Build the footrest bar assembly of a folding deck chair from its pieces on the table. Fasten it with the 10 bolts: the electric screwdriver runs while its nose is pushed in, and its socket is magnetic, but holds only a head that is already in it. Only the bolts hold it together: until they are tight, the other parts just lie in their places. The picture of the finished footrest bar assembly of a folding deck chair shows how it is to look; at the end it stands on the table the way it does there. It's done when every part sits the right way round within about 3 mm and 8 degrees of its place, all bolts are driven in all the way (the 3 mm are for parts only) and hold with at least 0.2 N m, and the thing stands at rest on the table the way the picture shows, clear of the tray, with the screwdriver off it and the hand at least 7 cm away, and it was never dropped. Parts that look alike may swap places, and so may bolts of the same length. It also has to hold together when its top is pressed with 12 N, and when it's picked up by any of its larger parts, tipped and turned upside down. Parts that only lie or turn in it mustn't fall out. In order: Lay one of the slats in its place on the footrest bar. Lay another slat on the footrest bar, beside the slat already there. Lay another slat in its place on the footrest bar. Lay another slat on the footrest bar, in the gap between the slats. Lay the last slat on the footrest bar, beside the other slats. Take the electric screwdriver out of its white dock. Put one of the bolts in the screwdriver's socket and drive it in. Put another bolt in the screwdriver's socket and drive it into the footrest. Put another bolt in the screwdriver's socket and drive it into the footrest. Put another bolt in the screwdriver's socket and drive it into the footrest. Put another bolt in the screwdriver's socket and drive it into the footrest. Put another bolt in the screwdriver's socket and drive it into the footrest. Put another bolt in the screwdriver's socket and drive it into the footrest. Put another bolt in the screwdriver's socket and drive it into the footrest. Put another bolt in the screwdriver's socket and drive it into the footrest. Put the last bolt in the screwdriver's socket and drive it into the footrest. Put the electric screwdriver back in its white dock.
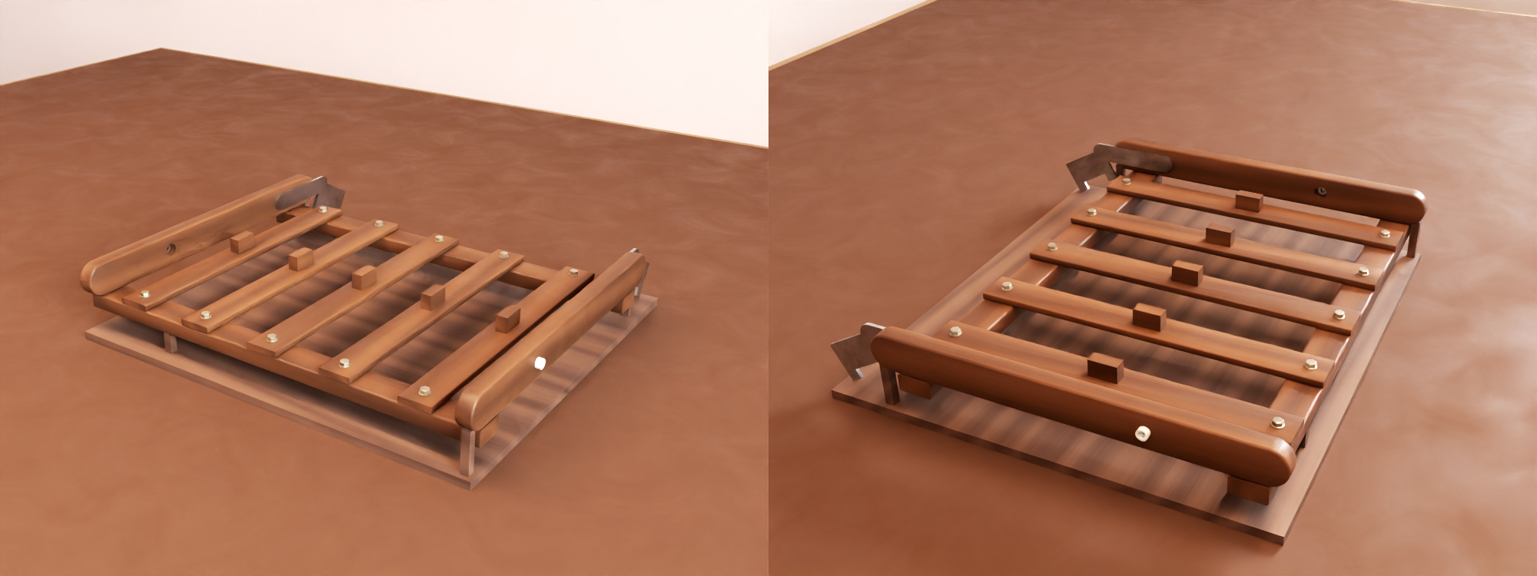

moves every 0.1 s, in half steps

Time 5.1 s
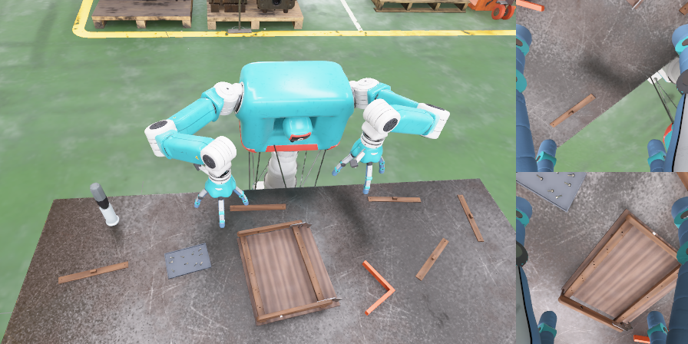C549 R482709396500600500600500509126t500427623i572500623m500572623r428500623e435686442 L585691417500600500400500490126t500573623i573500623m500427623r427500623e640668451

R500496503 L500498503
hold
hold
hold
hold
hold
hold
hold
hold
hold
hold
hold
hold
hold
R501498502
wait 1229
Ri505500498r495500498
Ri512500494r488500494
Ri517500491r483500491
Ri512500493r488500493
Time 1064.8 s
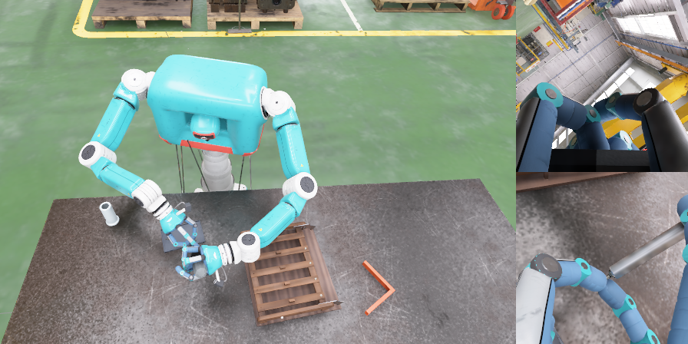C549 R457751387564565459431525432000t500495611i576500621m500506611r425500622e368725455 L453727352406500466533520408000t500500613i506500577m500489577r492500577e546729429

R501492502513498508500 Lt501499500i515499440m503488440r487497439
R501490502515498507500 Li514499438m503488440r486497440
R501490502512498506500 Li515499440m503488440r487497439
Li514499438m503488440r486497440
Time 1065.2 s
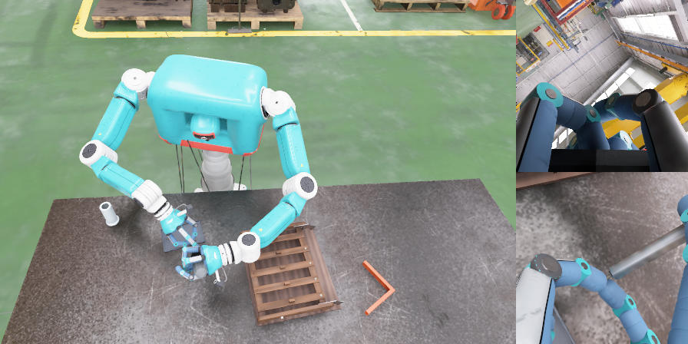C549 R457750387561572467431528433000t500495611i576500621m500506611r425500622e371721452 L453727352406500466533520408000t500499613i506500577m500489577r492500577e546729429

Li515499440m503488440r487497439
Li515499440m503488440r486497440
Lt501500500i515499440m503488440r487497439
Lt501501500i515499440m503488440r486497440
Li515499440m503488440r487497439
Li515499440m503488440r486497440
Li514499438m503488440r487497439
Rt500509493 Li515499440m503488440r486497440
Li515499440m503488440r487497439
Li514499438m503488440r486497440
Li515499440m503488440r487497439
Li515499440m503488440r486497440
Li514499438m503488440r487497439
Li515499440m503488440r486497440
Li515499440m503488440r487497439
Li514499438m503488440r486497440
Lt501499500i515499440m503488440r487497439
Li515499440m503488440r486497440
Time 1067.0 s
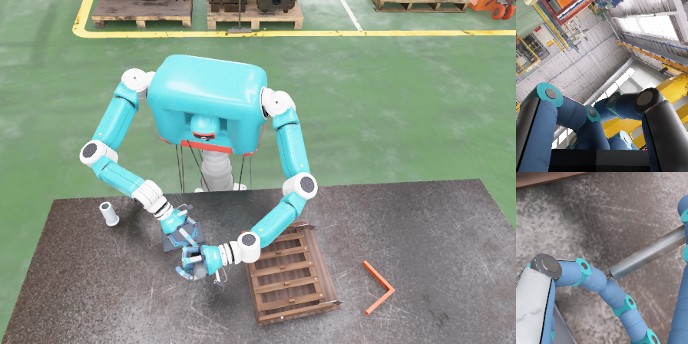C549 R457750387560573468431528433000t500495611i576500621m500506611r425500622e371721452 L453727352406501467533520408000t500499614i506500577m500489577r492500577e546728429

Li514499438m503488440r487497439
Li515499440m503488440r486497440
Li515499440m503488440r487497439
Li514499438m503488440r486497440
Li515499440m503488440r487497439
Lt501500500i515499440m503488440r486497440
Li514499438m503488440r487497439
Lt501501500i515499440m503488440r486497440
Li515499440m503488440r487497439
Li514499438m503488440r486497440
Li515499440m503488440r487497439
Li515499440m503488440r486497440
Li514499438m503488440r487497439
Li515499440m503488440r486497440
Lt501499500i515499440m503488440r487497439
Li514499438m503488440r486497440
Li515499440m503488440r487497439
Li515499440m503488440r486497440
Li514499438m503488440r487497439
Li515499440m503488440r486497440
Li515499440m503488440r487497439
Li514499438m503488440r486497440
Li515499440m503488440r487497439
Li515499440m503488440r486497440
Li514499438m503488440r487497439
Li515499440m503488440r486497440
Lt501500500i515499440m503488440r487497439
Li514499438m503488440r486497440
Li515499440m503488440r487497439
Li515499440m503488440r486497440
Lt501501500i514499438m503488440r487497439
Li515499440m503488440r486497440
Li515499440m503488440r487497439
Li514499438m503488440r486497440
Li515499440m503488440r487497439
Lt501499500i515499440m503488440r486497440
Li514499438m503488440r487497439
Li515499440m503488440r486497440
Lt501499499i515499440m503488440r487497439
Li514499438m503488440r486497440
Li515499440m503488440r487497439
